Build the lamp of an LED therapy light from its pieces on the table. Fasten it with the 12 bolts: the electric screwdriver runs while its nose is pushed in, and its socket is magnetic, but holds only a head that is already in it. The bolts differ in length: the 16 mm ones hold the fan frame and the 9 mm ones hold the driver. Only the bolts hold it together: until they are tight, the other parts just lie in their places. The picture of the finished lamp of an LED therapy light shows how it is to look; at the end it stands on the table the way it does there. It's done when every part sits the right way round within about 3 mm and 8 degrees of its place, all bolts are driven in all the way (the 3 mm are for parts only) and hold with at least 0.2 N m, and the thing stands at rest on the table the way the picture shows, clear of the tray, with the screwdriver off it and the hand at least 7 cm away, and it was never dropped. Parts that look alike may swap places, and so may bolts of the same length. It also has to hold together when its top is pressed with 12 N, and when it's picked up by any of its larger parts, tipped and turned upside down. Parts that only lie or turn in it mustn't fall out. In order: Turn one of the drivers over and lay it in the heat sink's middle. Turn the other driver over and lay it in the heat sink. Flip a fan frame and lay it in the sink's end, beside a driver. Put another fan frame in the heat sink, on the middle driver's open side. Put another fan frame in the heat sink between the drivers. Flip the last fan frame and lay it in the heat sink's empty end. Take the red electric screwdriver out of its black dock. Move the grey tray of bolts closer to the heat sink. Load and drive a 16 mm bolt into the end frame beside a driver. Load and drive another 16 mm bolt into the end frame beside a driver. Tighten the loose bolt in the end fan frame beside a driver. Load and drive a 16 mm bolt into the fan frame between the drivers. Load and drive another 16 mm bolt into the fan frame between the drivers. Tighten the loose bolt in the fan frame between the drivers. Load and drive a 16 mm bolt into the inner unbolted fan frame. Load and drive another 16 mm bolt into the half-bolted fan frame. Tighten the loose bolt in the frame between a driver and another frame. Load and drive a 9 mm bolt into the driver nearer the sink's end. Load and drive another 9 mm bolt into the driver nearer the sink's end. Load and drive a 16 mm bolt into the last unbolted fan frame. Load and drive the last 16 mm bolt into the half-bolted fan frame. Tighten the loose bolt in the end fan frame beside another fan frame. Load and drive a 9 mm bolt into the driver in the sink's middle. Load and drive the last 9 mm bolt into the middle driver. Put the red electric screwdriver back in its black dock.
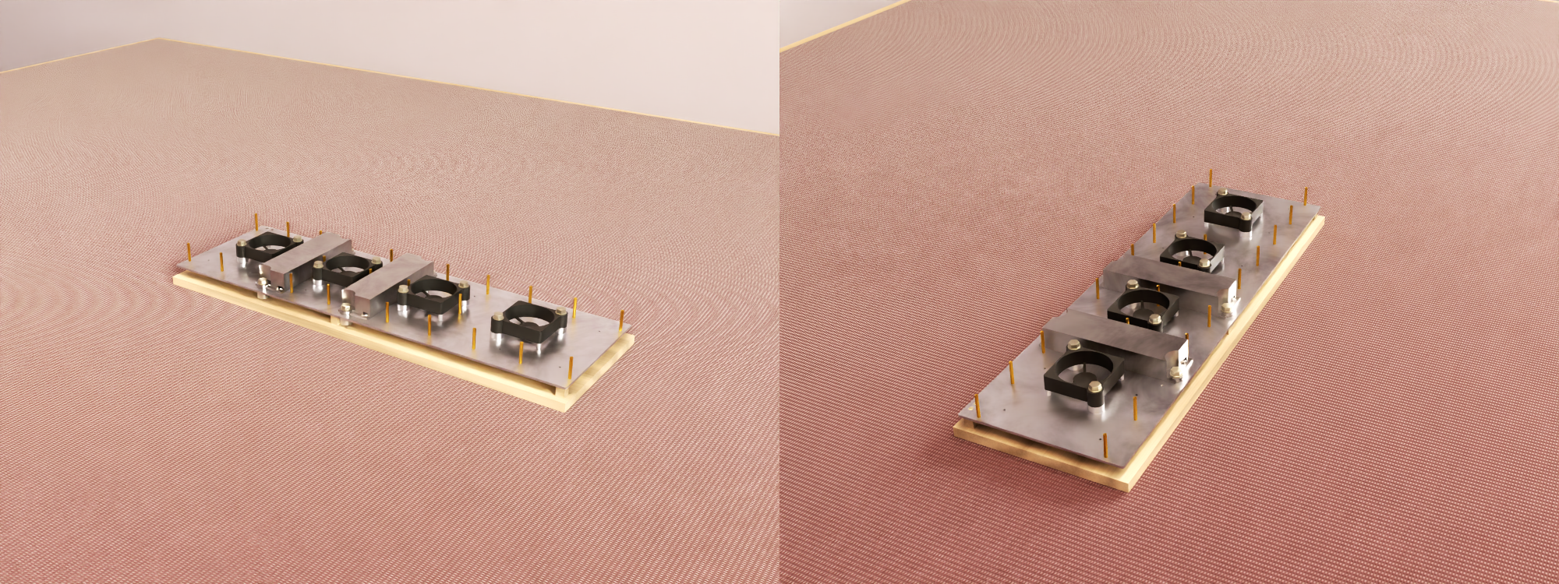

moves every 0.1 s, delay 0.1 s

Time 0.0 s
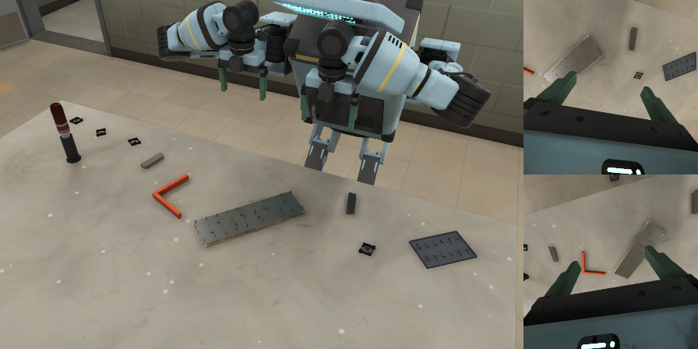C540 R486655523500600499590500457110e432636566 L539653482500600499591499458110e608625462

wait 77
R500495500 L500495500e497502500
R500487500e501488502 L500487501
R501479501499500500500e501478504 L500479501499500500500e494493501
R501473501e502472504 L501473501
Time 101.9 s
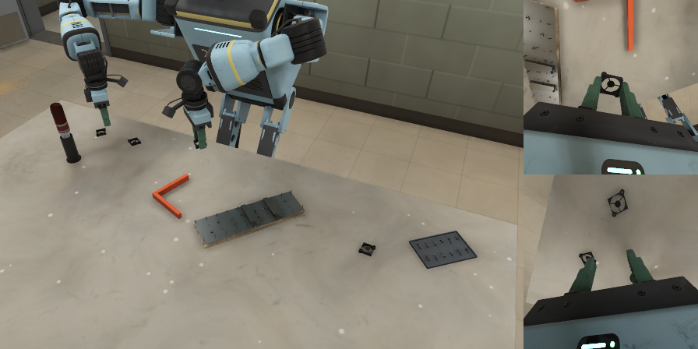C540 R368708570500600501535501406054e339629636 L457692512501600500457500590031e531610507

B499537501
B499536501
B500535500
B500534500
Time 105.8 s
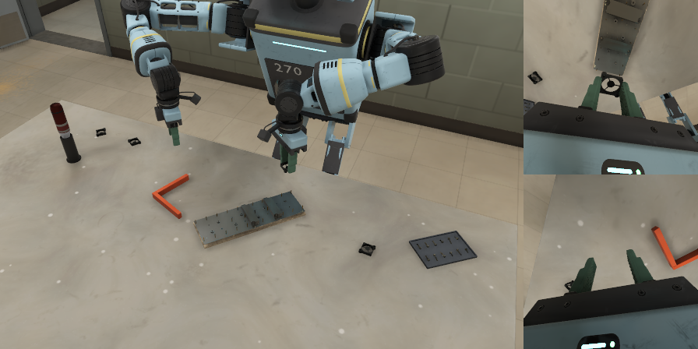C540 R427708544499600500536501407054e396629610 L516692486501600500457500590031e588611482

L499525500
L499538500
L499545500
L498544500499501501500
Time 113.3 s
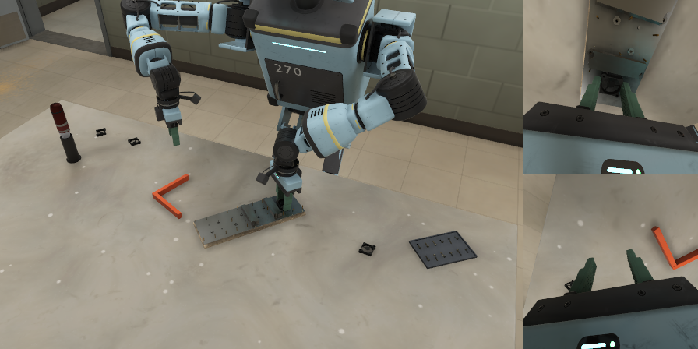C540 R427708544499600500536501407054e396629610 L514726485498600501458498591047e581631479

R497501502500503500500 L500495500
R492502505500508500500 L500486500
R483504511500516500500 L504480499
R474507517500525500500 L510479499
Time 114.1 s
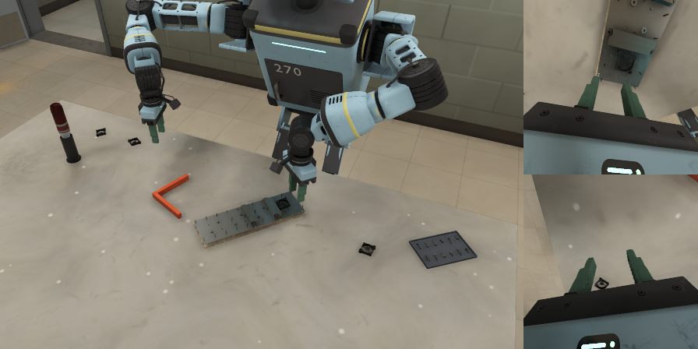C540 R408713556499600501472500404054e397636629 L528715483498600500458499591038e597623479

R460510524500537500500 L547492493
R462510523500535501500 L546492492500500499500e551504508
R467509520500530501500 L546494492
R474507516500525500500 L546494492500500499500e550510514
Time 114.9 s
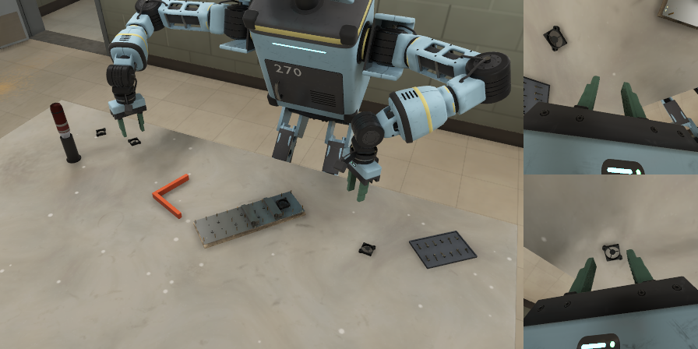C540 R385719570499600500415500447054e401640641 L568709476501600500458500591038e639626492

L528495496e527510518
Re499498499 L520497498
L511499499e510507507
Re499496498 L503499498
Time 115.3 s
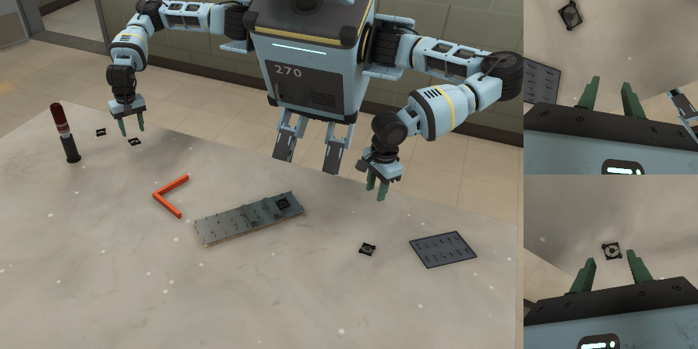C540 R385718570499600500415499447054e401640641 L577706475500600500458500591038e647628498

Le501506500
R499499499e500497499 L499498499499500500500
hold
hold
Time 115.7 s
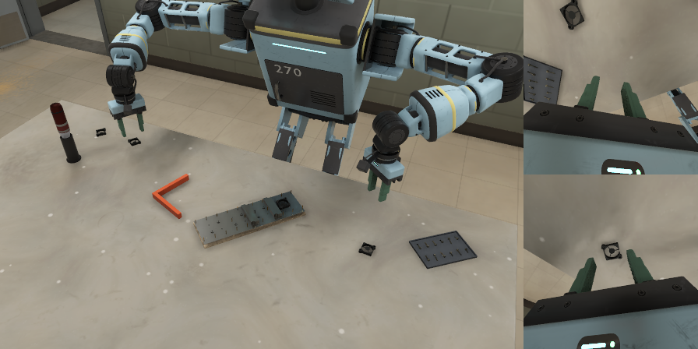C540 R385719570499600500415499447054e401639641 L578707475501600500458501591038e648629498

hold
hold
L500500500
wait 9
R500501500
R499506502
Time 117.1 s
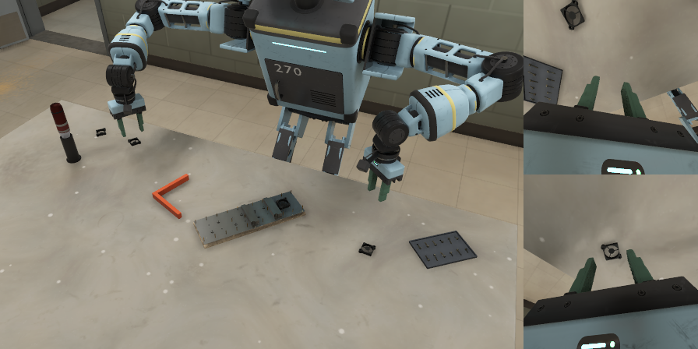C540 R385719570499600500415499447054e401639641 L578707475501600500458500591038e648629498

R498512503
R497516503
R498517503
R499516502
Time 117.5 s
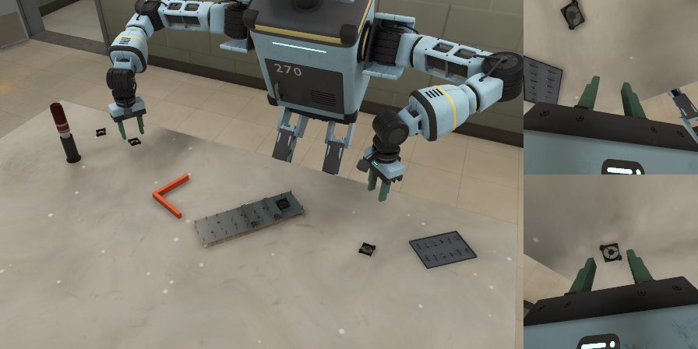C540 R384724571499600501415500447054e400639640 L578707475501600500458500591038e648629498

R501515501
R501511500
R500507500
hold
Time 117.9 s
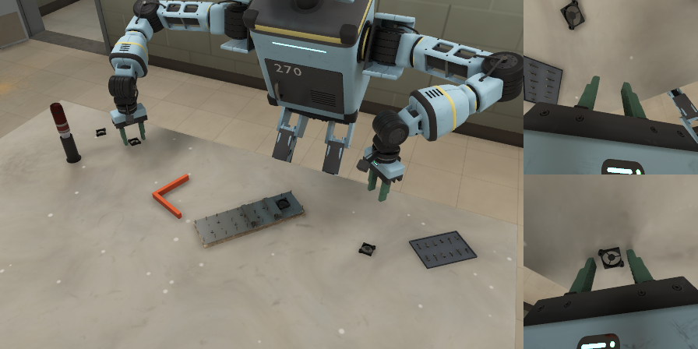C540 R384730572499600501415500447054e400640638 L578707475501600500458500591038e648629498

hold
hold
R500500500500500500460
R500500500500500500460
R500500500500500500460
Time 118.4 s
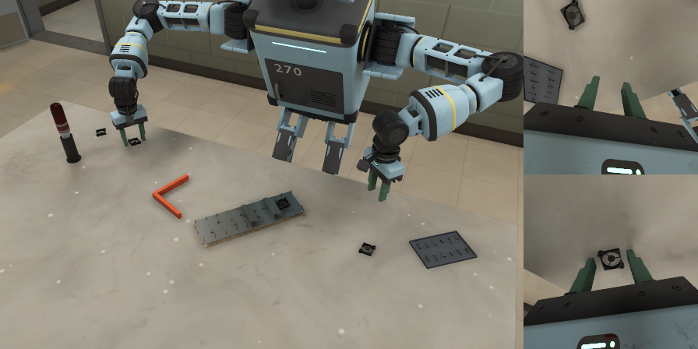C540 R384730572499600501415500447040e400640638 L578707475501600500458500591038e648629498

R500500500500500500467
hold
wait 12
R500494500
R500485500
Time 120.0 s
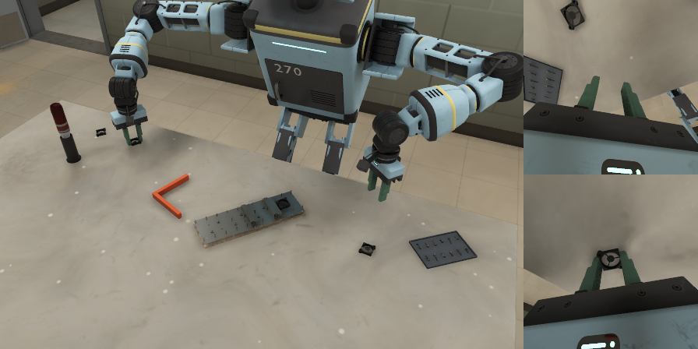C540 R384730572499600501415500447032e400640639 L578707475501600500458500591038e648629498

R500477500
R501472499
R509476490500505500500
R522486477500512500500
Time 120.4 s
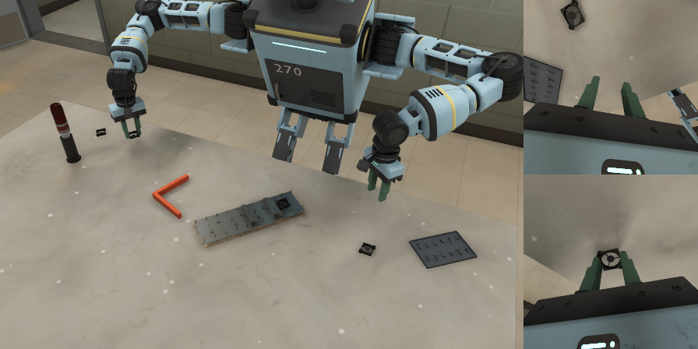C540 R385720571499600500415499448032e401639641 L578707475501600500458500591038e648629498

R531495468501516500500
R535499464500517499500
R536501463500517499500
R535501464500518500500
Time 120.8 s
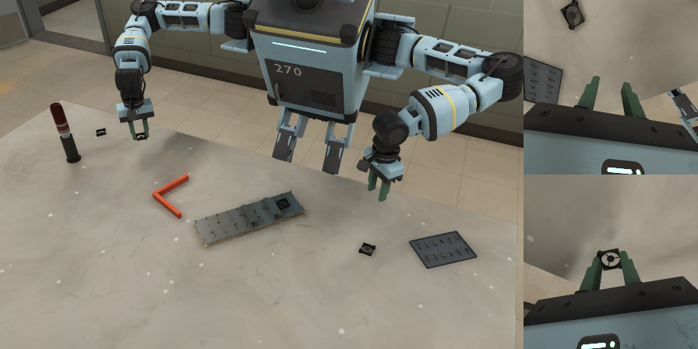C540 R398718557500600500405500469032e397638628 L578707475501600500458500591038e648629498

R535501465500518500500
R535500465499518500500e498495458
R536500464499517500500 Le501503500
R536499464500517500500e503496454
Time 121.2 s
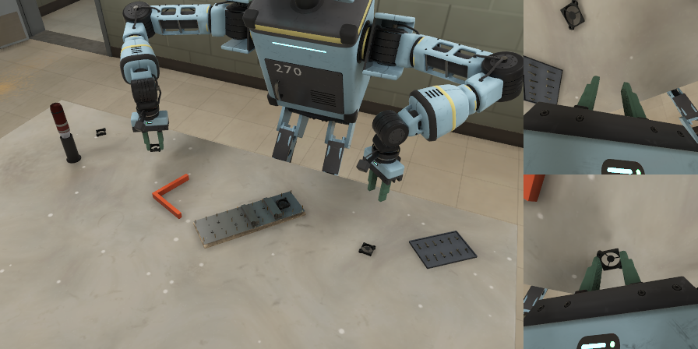C540 R413718541499600500400499496032e396636609 L578707475501600500458501591038e648629498

R536500464500518500500 Le501502500
R535498462499518500500e509497453
R535501464500518499500
R533497462499518500500
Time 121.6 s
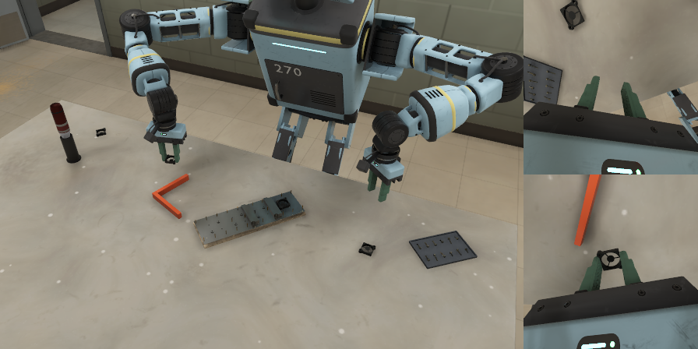C540 R429718525499600500402499522032e400636589 L578707475501600500458501591038e648629498

R534501464500518500500
R535499463500517500500e520501456
R535500463500517500500
R535500463499518500500
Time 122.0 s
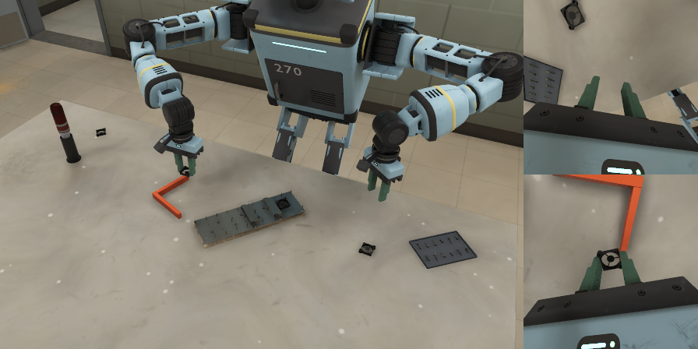C540 R444718509500600500412499547032e408637569 L578707475501600500458500591038e648630498

R535499463499518500500
R535500464500517500500
R535499464500517500500e533502465
R535500465499518500500
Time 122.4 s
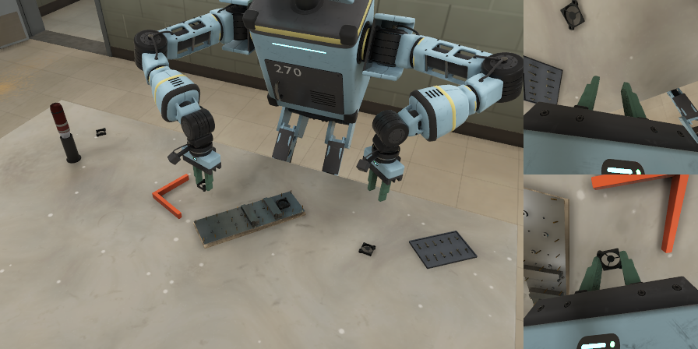C540 R459717493500600500427500569032e421639553 L578707475501600500458501591038e648629498

R534500465499518500500
R534500466500517500500
R531499468500515500500
R526500473499513500500
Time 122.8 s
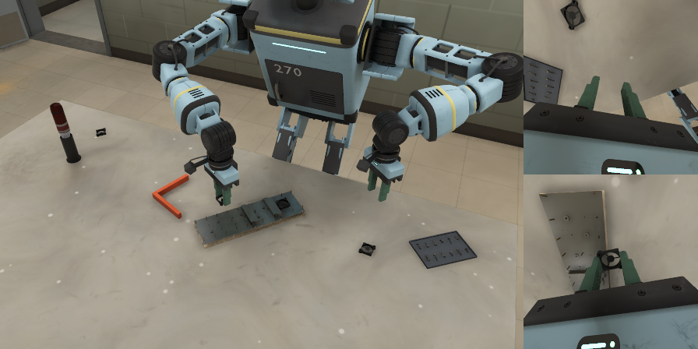C540 R474717478500600500448500585032e438642540 L578707475501600500458501591038e648629498

R518503482499509500500
R509505491
R503505496500502500500
R501503498
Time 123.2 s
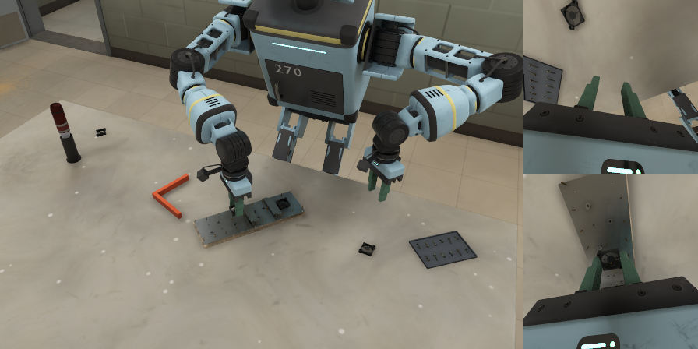C540 R480719471500600500458500591032e446644537 L578707475501600500458501591038e648629498

R501502500
R501501500
hold
hold
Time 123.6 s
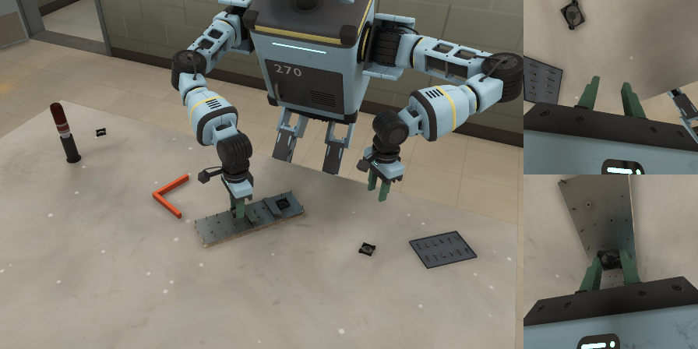C540 R481719471500600500458500591032e446644537 L578707475501600500458500591038e648629498

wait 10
R500501500
R501503500500501500500
R501505500
R501505500
R501505501
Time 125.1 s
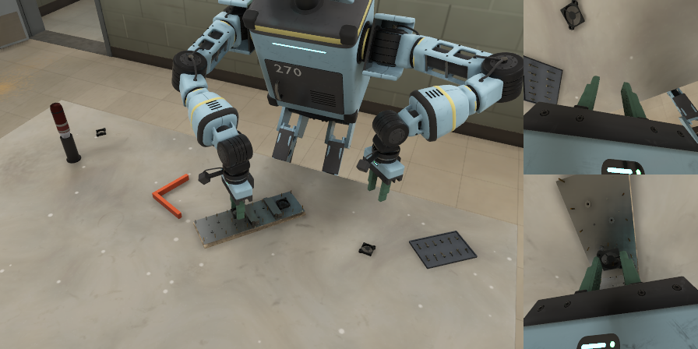C540 R481721471500600500459500591032e447645537 L578707475501600500458500591038e648629498

R501505500
R501505500
R501505500
R500505500
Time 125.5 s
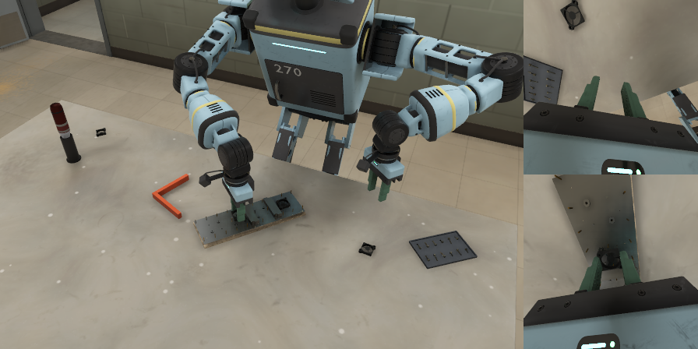C540 R481723471500600500459500591032e447647536 L578707475501600500458500591038e648629498

R500505500
R500505500
R500505500
R500504500
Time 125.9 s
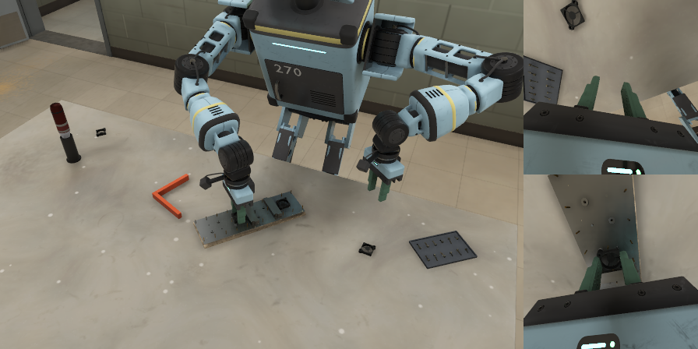C540 R481725471500600500459500591032e448648536 L578707475501600500458500591038e648629498

hold
R500501500
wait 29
R500501500499500500514
R500501500499500500507
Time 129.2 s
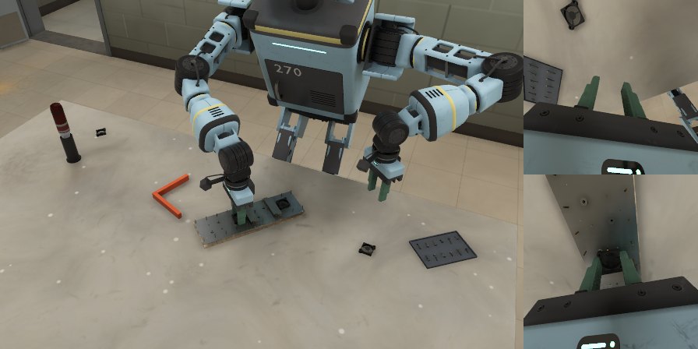C540 R482726471500600500459500591032e448648537 L578707475501600500458500591038e648629498

hold
hold
R500495499
R500486499
R496480503500500500515
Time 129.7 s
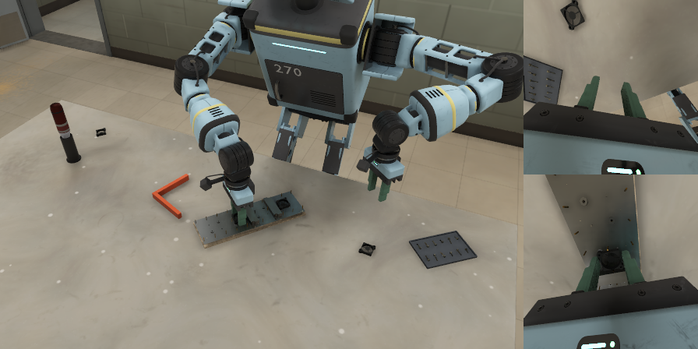C540 R482724471500600499459501591039e447647537 L578707475501600500458500591038e648629498

R489481511
R479487520
R469495528
R462500532e460490526
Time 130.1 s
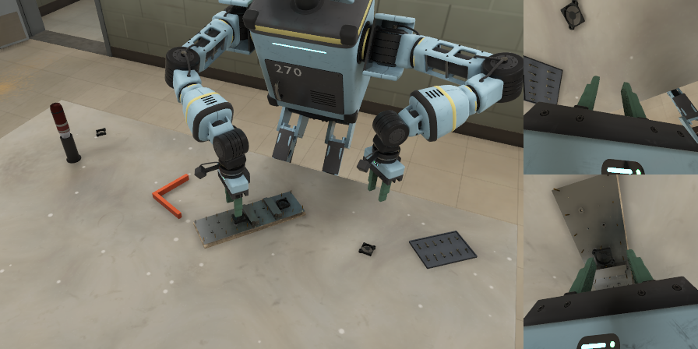C540 R475718477500600499459501591054e435642543 L578707475501600500458500591038e648629498

R460501533 Le500501500
R461501533
R461502534
R461499533
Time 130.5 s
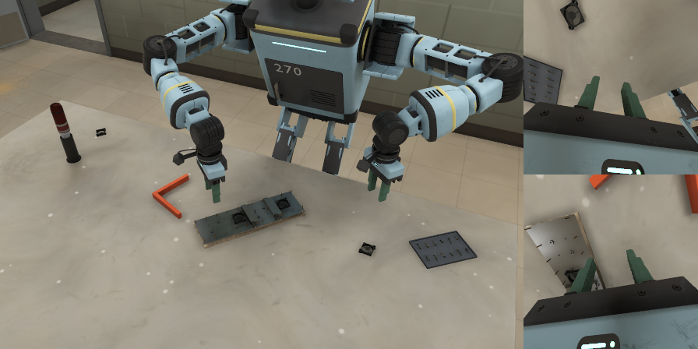C540 R458718492500600499459501591054e418639556 L578707475501600500458500591038e648630498

R461501534
R461501533e474495536
R461501533
R462501534
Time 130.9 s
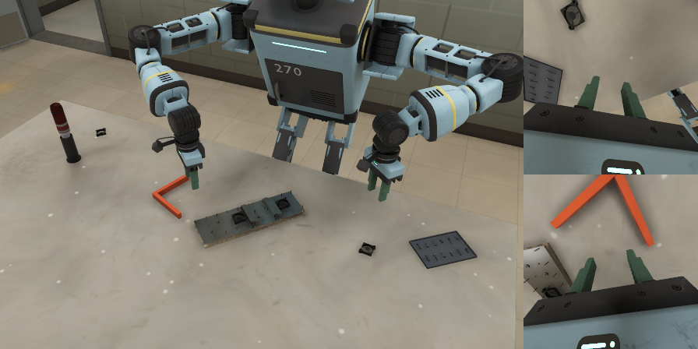C540 R441718506500600499459501591054e406637573 L578707475501600500458500591038e648630498

R462501533
R462501532501499501500
R462500532e487497539
R462500532
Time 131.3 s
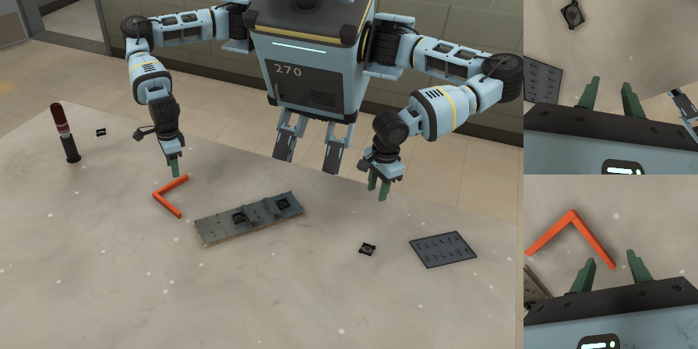C540 R425719521499600500458500591054e399637591 L578707475501600500458500591038e648630498

R462500531500500500500
R462501533
R461501533
R461501533e498499537
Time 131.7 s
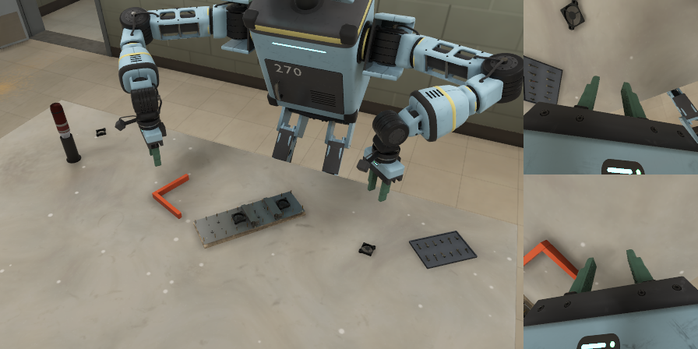C540 R408719535499600499458500591054e396637608 L578707475501600500458500591038e648630498

R461500534
R462500534
R461500534
R460499533
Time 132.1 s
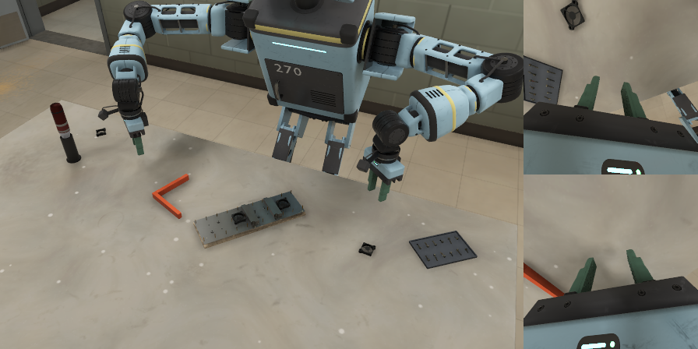C540 R391719550499600500458500591054e396638624 L578707475501600500458500591038e648630498

R459500533
R460501534500499500500
R461502535
R461502534
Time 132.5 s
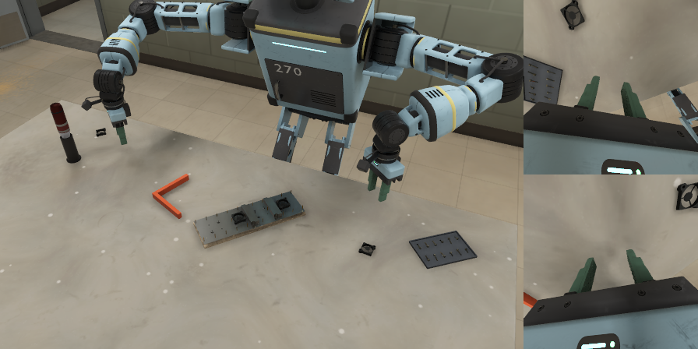C540 R374719565500600500457500590054e399639634 L578707475501600500458500591038e648630498

R461501534
R464500532
R468500528
R475499521
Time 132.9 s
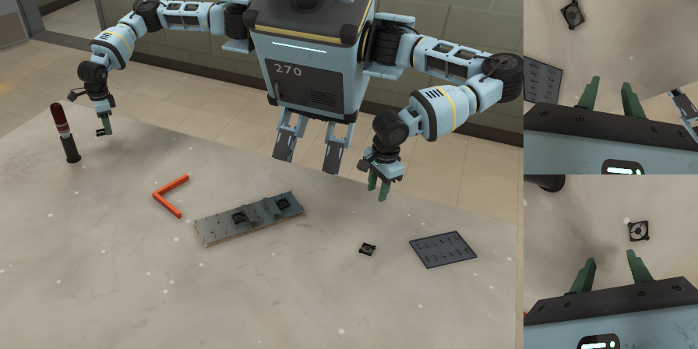C540 R358719579500600500457500590054e400639639 L578707475501600500458500591038e648630498

R483499514
R490499508
R496500504
R499500501
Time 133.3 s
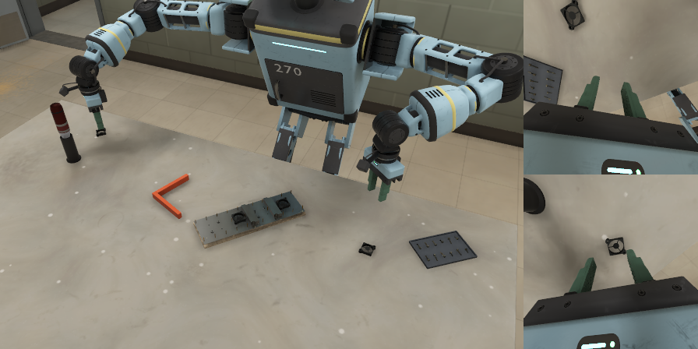C540 R351719585500600500457500590054e400639639 L578707475501600500458500591038e648630498

hold
hold
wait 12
R499504502500501500500
R498509504500502500500
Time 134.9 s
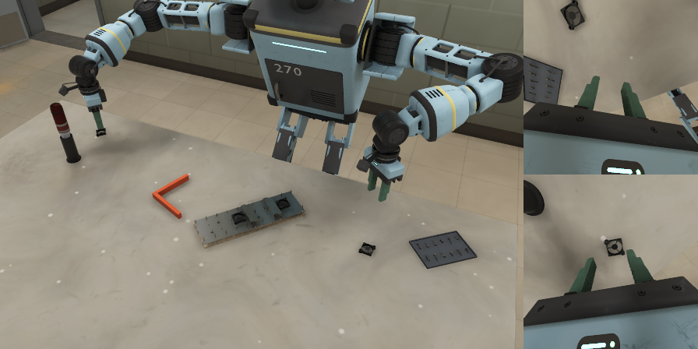C540 R351719585499600500457500590054e400639639 L578707475501600500458500591038e648630498

R497514505500502500500
R497517504500502500500
R498517502
R499515500
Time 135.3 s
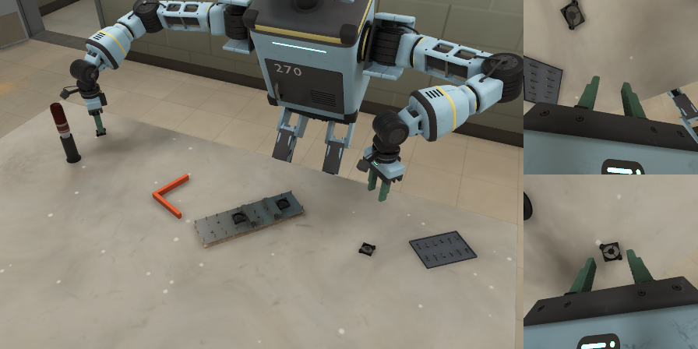C540 R350725587500600500460500592054e399640637 L578707475501600500458500591038e648630498

R500512500
R501508500
R500504500
hold
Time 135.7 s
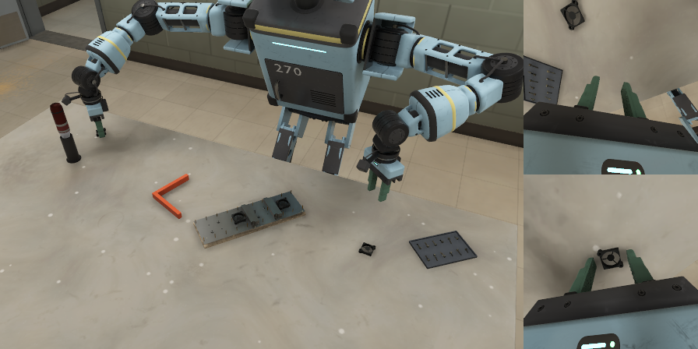C540 R350730587500600500460500592054e399641635 L578707475501600500458500591038e648630498

hold
R500500500500500500460
R500500500500500500460
R500500500500500500460
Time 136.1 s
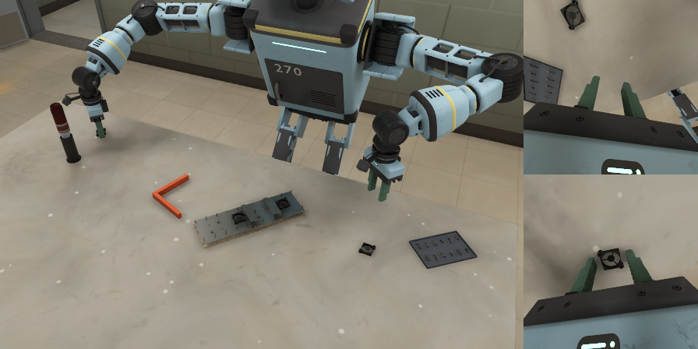C540 R350730587499600500460500592037e399641635 L578707475501600500458500591038e648630498

R500500500500500500463
hold
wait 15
R500498500
R500491500
